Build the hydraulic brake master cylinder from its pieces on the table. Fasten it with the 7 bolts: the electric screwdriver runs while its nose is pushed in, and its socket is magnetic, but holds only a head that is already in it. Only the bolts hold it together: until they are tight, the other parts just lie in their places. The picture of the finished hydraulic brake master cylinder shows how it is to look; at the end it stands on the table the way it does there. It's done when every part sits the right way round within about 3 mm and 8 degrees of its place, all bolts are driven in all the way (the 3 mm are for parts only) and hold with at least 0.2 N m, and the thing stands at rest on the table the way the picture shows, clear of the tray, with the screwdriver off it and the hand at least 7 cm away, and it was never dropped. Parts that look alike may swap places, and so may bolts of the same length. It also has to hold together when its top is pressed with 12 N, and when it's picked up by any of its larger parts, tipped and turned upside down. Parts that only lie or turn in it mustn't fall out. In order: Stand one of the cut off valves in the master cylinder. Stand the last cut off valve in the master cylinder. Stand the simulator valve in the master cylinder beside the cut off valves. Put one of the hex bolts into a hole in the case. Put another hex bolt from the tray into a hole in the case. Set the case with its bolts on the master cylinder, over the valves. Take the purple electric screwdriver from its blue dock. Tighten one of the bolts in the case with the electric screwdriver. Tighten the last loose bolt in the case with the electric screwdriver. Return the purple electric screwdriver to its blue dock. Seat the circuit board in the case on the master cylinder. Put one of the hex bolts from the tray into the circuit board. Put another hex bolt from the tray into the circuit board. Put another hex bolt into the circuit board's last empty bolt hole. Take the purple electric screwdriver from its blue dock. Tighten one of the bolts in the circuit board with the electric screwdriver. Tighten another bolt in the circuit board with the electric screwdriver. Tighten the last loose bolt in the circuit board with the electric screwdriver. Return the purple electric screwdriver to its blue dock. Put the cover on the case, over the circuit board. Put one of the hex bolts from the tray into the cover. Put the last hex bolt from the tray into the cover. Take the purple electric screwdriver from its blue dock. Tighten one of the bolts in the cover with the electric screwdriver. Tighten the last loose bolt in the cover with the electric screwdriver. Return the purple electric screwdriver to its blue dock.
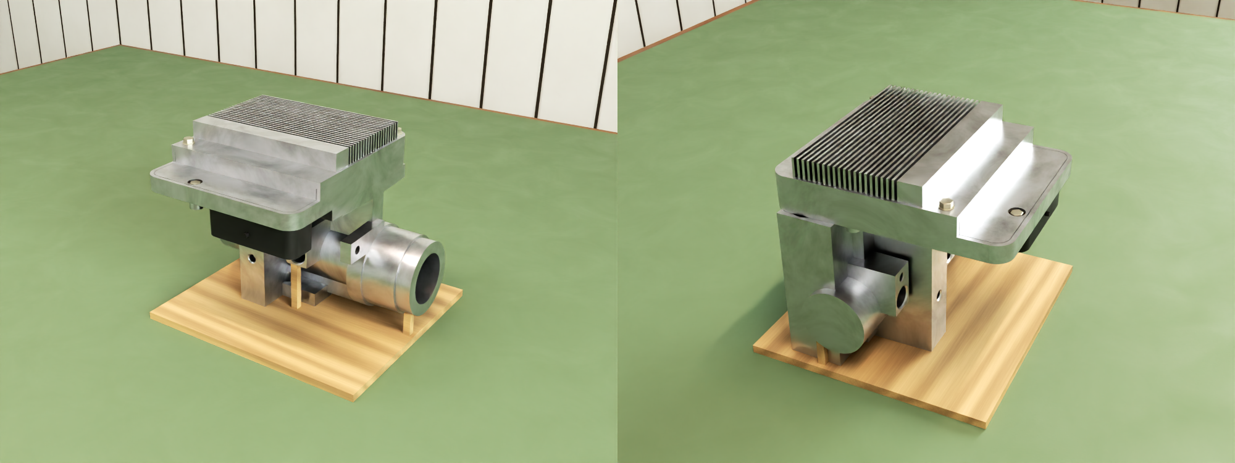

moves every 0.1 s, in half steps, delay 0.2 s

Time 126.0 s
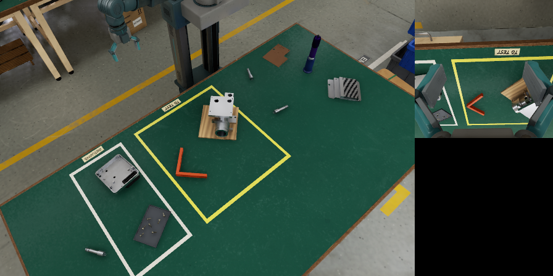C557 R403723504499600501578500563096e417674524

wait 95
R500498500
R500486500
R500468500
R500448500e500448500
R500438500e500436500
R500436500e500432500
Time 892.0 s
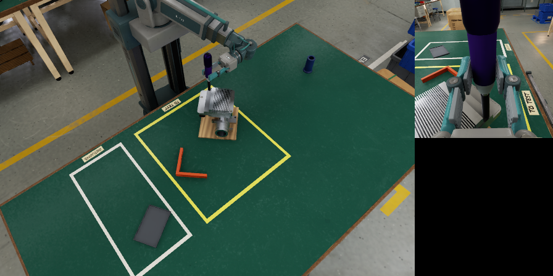C557 R490736485423499436436501577028e513731533

R502474500
R510460490
R521450473
R541452447
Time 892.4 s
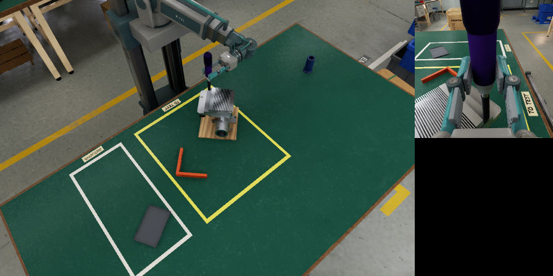C557 R490734485423499436436500577028e513729533

R559458425
R572476410
R577496405
R577512405
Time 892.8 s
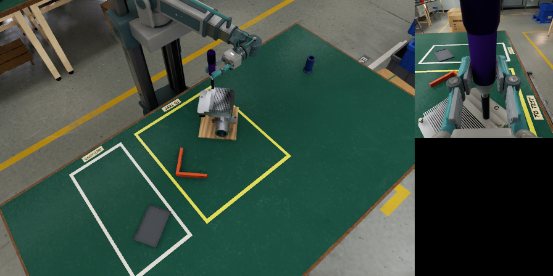C557 R496727479423500437437501577028e518723527

R573522412
R557524428
R539524450
R521516471
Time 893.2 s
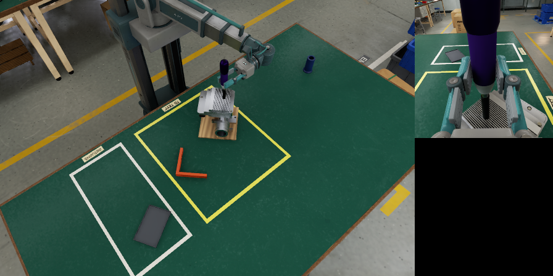C557 R508727463423499437437501577028e531724513

hold
hold
hold
R500500500
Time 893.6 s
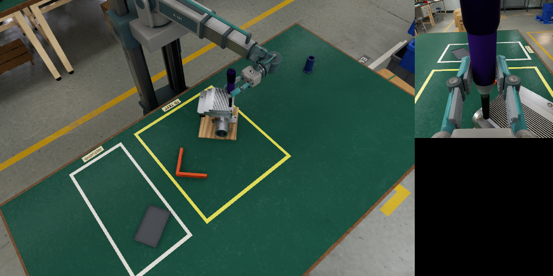C557 R513730457423499437437501577028e536727506

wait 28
R502500498
R503500493
R503502493
R503502493
R500502492
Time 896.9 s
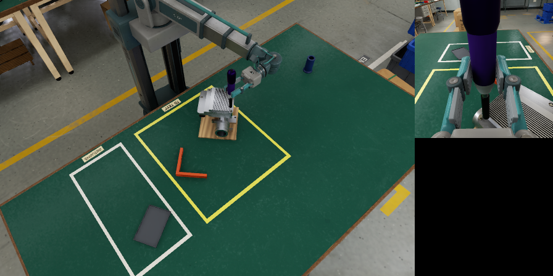C557 R513731456423499436436501577028e536727506

R502502489
R502502489
R502504489502500498500
R500506492
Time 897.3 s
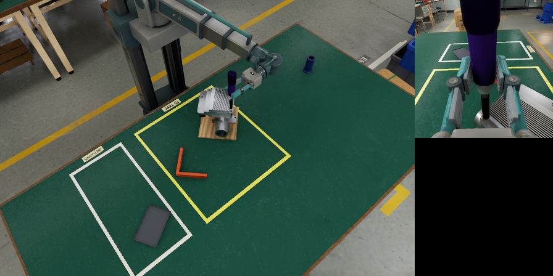C557 R513731455423499436436501577028e537727505

R501508494
R500510498500500500500
hold
R498506500
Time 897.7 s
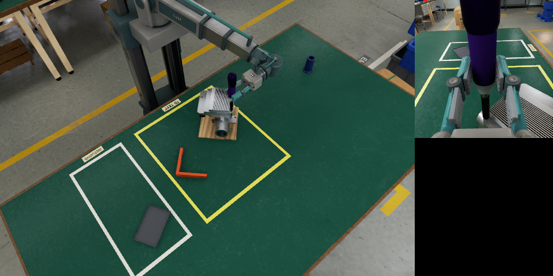C557 R514732453423501436436501577028e537728503

hold
R500504500
R500500500
hold
